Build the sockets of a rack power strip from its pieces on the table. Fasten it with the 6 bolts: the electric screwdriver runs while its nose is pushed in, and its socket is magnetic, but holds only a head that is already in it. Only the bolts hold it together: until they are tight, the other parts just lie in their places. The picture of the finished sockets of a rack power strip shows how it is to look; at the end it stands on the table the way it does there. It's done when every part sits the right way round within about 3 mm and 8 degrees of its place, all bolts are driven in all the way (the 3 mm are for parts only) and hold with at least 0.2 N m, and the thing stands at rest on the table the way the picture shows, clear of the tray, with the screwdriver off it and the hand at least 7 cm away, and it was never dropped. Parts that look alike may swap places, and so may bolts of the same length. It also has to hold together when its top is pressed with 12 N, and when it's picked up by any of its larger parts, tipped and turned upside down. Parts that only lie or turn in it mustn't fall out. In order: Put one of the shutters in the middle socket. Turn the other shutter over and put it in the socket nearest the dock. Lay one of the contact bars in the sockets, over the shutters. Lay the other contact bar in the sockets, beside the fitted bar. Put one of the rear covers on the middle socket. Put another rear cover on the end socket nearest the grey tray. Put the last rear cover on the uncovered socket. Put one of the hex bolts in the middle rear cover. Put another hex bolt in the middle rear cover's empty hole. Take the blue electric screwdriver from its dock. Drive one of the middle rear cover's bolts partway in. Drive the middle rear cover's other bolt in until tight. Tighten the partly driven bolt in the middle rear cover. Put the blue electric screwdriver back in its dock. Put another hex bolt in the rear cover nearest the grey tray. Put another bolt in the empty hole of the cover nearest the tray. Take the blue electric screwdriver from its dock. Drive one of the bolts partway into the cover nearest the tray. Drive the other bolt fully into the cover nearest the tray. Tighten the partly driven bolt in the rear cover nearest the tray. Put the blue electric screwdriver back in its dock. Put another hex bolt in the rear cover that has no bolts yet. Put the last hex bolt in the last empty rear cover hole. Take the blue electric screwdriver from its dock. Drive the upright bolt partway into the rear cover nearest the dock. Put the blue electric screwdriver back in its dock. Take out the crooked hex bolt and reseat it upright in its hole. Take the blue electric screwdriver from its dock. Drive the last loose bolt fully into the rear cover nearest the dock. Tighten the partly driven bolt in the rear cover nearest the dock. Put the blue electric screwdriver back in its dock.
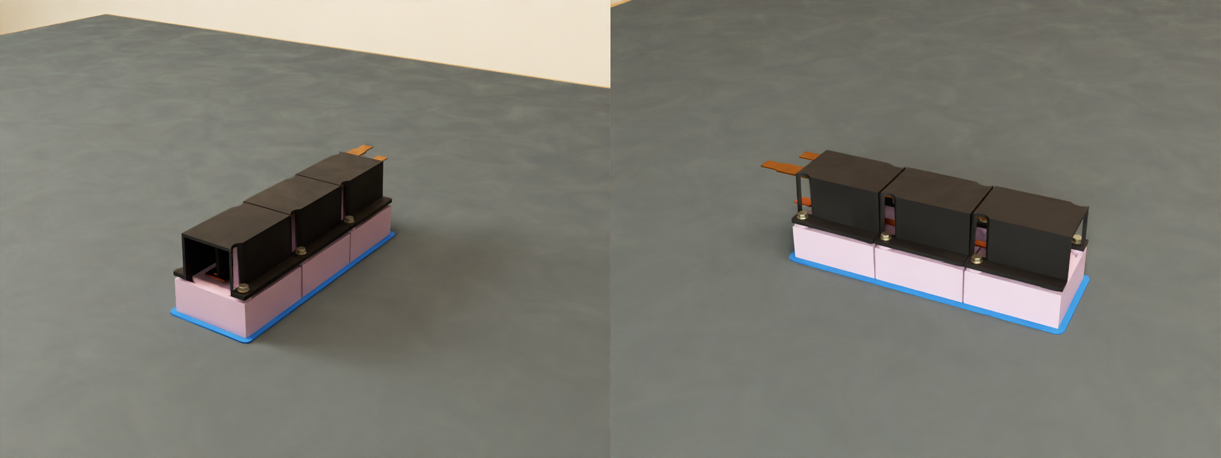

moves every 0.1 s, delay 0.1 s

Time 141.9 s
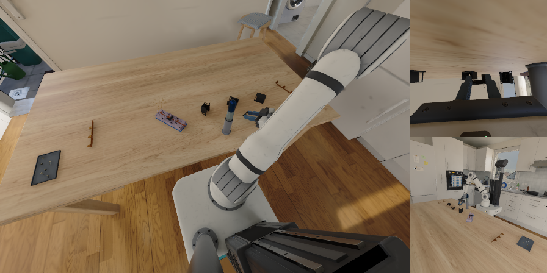C560 R558655375433543561433500426029e573539322

R499509499
R500507500
hold
R500502500
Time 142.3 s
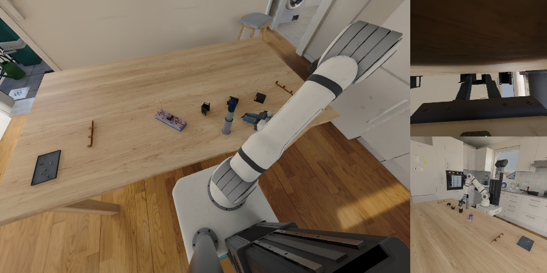C560 R557659375431538562434500425029e578544325

hold
hold
hold
hold
hold
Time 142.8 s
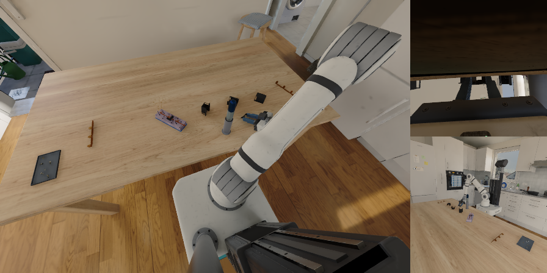C560 R557659375431538562434500425029e578544325

hold
R499501501500500499517
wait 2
R498500499499500500500
hold
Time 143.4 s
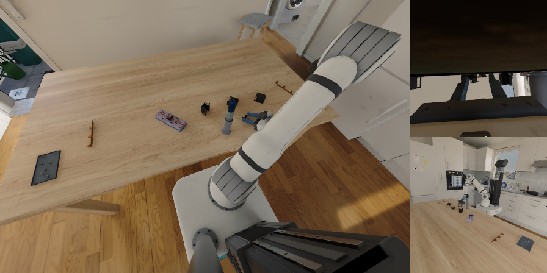C560 R557659375431538562433501425045e578544325

hold
hold
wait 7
R502499499
R503497497
